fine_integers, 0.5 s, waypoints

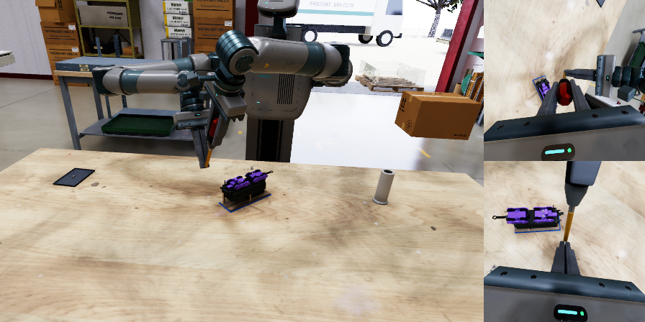R 537 -224 105, 40 24 -88, 51 -86 0, 2. L 608 -182 228, -40 -25 -88, -72 -52 47, 30. Base. Camera 1369 -67 527, -90 -4 -44, -7 100 4
53680,-22395,10455,-28279,-7735,-7018,169,60781,-18224,22815,23988,-12401,-3494,3029,0,0,0

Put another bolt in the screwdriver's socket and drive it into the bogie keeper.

53690,-22396,10612,-28273,-7735,-7083,0,60816,-18277,22745,25342,-9833,-4117,2028,-8,-13,-5
